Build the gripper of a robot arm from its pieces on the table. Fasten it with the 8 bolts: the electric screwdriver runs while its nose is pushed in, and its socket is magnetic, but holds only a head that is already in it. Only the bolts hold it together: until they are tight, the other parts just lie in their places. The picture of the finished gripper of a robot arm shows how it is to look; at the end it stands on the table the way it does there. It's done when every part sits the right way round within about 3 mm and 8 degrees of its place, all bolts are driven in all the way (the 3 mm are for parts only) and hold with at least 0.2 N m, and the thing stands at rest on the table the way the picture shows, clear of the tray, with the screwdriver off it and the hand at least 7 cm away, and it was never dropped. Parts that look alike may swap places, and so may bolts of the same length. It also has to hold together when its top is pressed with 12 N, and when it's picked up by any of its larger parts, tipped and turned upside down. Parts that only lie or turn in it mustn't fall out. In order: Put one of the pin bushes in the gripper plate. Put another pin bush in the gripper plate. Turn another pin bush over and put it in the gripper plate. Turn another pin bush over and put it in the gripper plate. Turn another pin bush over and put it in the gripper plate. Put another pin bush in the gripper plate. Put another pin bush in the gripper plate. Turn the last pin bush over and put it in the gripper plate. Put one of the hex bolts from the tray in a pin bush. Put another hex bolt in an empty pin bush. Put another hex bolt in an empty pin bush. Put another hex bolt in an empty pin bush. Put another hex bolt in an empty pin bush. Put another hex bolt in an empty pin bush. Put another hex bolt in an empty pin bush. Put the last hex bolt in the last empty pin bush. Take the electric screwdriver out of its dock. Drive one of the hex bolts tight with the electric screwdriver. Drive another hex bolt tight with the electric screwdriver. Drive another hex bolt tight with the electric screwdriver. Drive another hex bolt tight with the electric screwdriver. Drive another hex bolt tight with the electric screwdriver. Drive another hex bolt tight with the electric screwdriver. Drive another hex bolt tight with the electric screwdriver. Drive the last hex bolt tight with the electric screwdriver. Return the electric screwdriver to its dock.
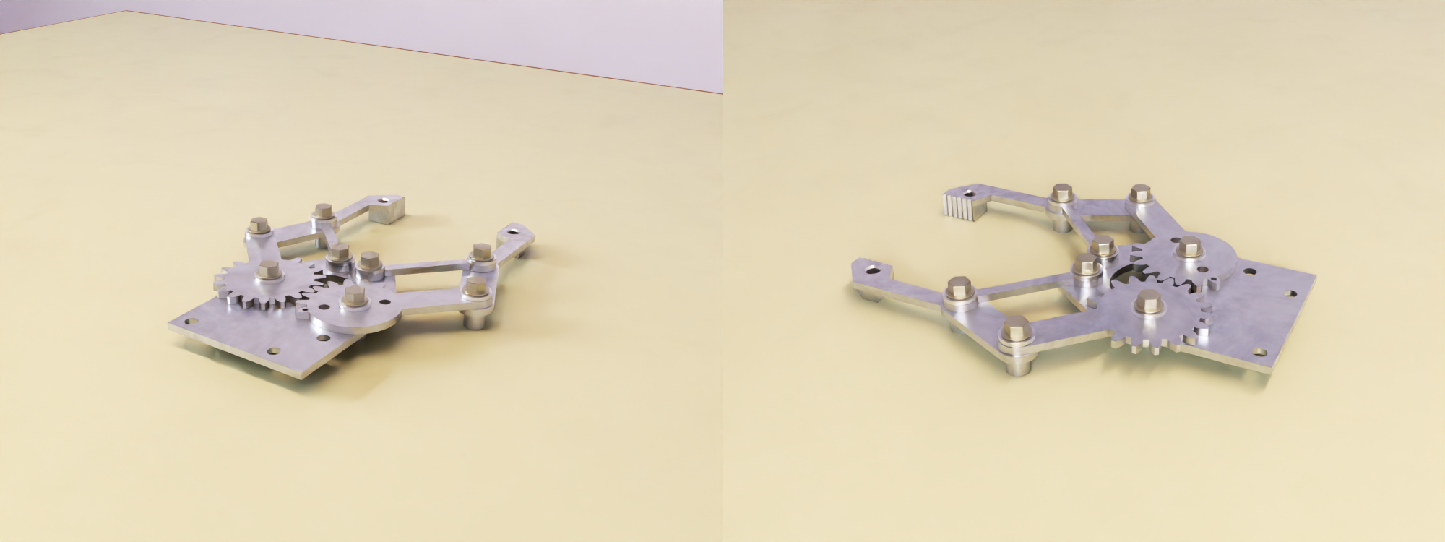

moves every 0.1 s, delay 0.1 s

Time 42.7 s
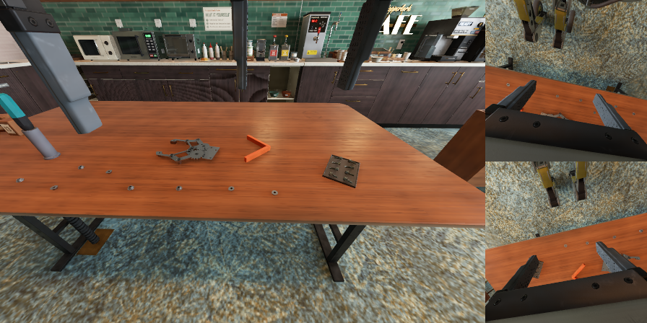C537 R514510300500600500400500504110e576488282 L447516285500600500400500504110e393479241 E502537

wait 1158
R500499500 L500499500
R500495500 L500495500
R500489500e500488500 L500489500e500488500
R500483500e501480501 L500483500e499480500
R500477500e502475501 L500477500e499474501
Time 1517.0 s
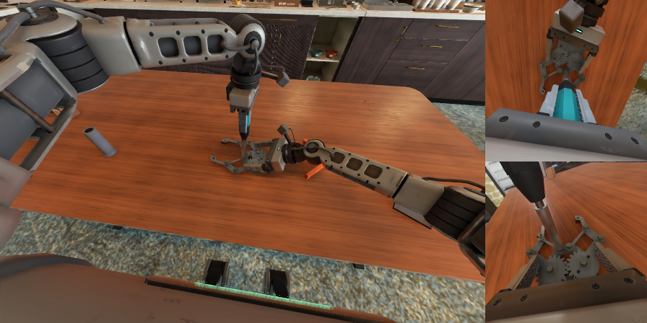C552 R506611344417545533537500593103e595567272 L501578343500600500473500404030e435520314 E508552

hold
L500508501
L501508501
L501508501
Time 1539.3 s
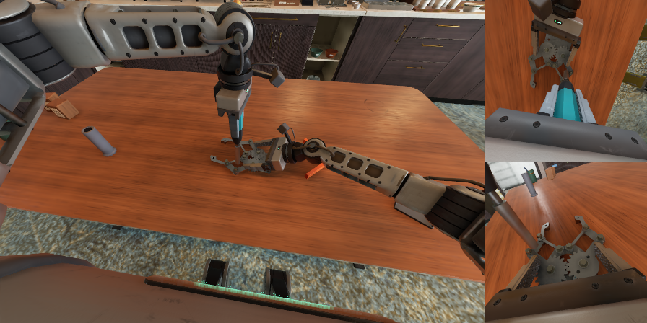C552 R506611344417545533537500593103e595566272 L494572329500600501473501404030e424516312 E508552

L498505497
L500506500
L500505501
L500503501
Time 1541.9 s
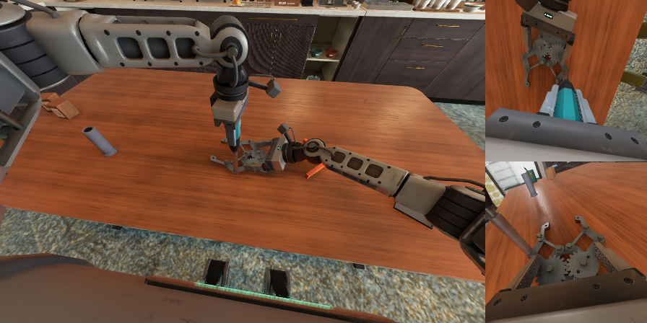C552 R506611344417545533537500593103e595566272 L494576328500600500473500404030e424518312 E508552

L501507501
hold
L500507501
L500507502
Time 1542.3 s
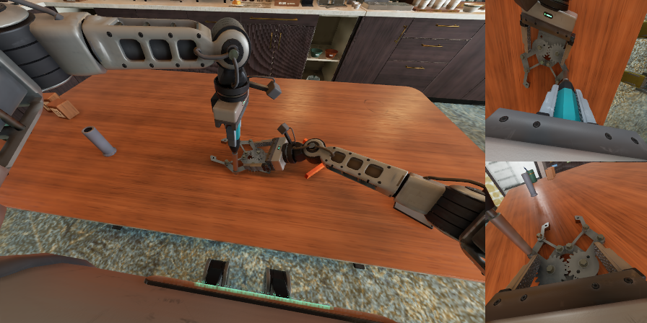C552 R506611344417545533537500593103e595566272 L494576328500600501473500404030e424518312 E508552

L500507502
hold
L500507501
hold
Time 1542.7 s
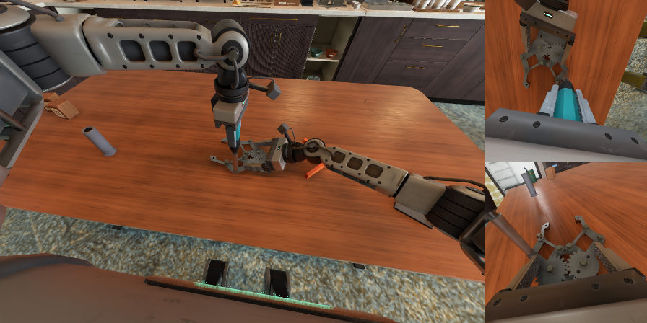C552 R506611344417545533537500593103e595566272 L494577328500600500473500404030e424518312 E508552

L500507502
L500507502
hold
L500507501
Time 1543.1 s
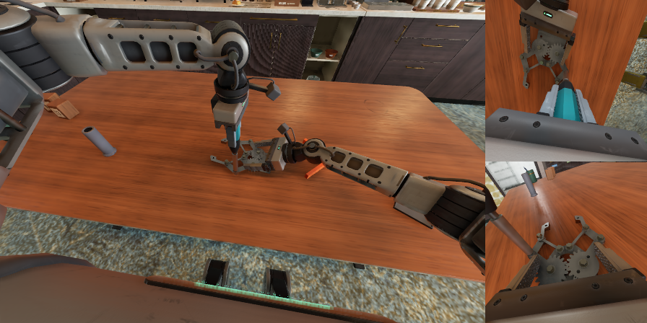C552 R506611344417545533537500593103e595566272 L494577328500600500473500404030e424519312 E508552

L500508501
hold
L500508502
hold
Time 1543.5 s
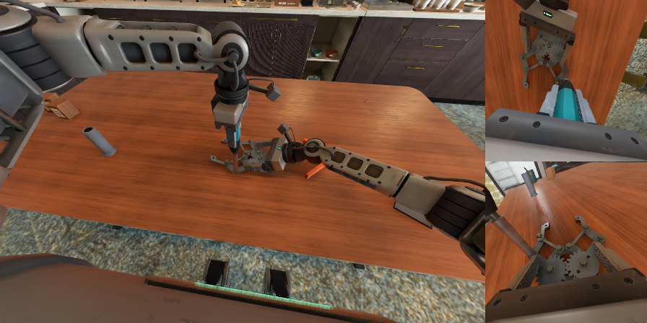C552 R506611344417545533537500593103e595566272 L494577328500600500473500404030e424519312 E508552

hold
hold
hold
hold
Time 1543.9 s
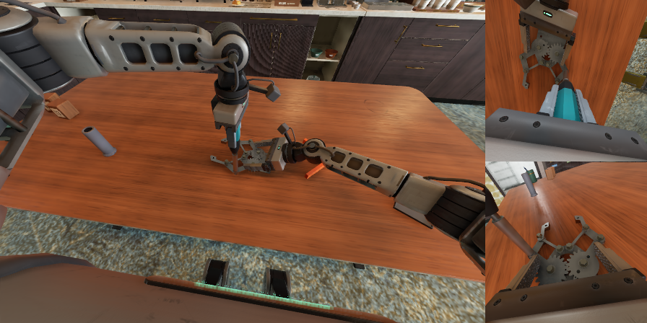C552 R506611344417545533537500593103e595566272 L494578328500600500473500404030e424519312 E508552

hold
hold
hold
hold
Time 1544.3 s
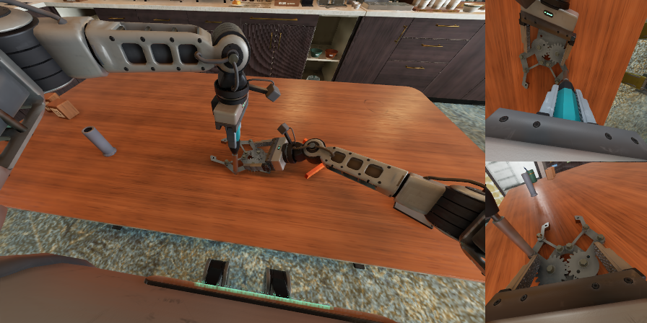C552 R506611344417545533537500593103e595566272 L494578328500600500474500404030e424519312 E508552

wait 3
L499504502
L499499502
L500494502
L500492502
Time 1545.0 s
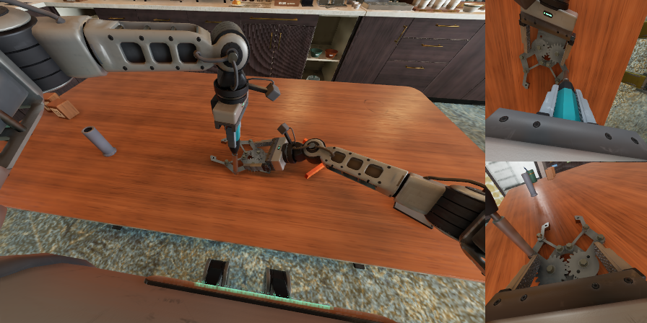C552 R506611344417545533537500593103e595566272 L493577328500600500473500404030e423518312 E508552

L500488502
L500489501
L500493501
hold
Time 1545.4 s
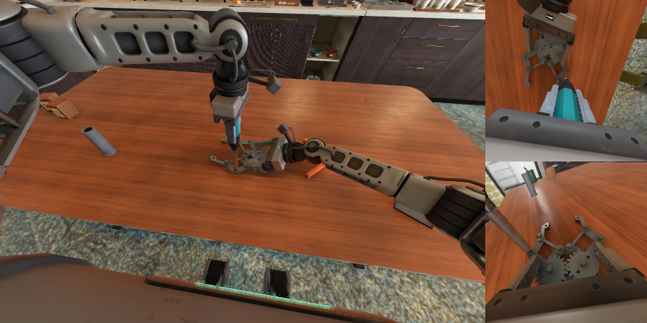C552 R506611344417545533537500593103e595566272 L493573328500600500473500404030e423516311 E508552

L500499502
hold
hold
hold
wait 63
